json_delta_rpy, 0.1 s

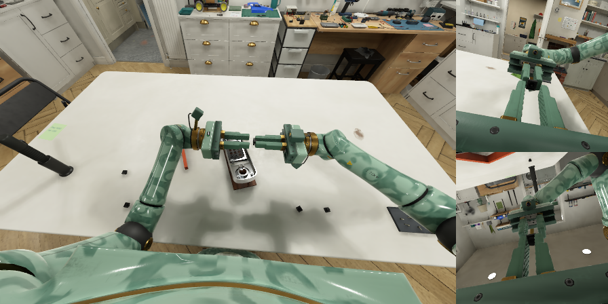R 443 -67 960, -1 100 0, -100 -1 0, 10. L 442 -26 960, 0 -100 1, -100 0 0, 21. Base. Camera 158 5 1311, 57 4 -82, 7 -100 0

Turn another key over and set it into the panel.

{"right": {"grip": 0.07}, "left": {"position": {"x": 0.2, "y": -3.7, "z": 0.0}, "grip": 0.18}}
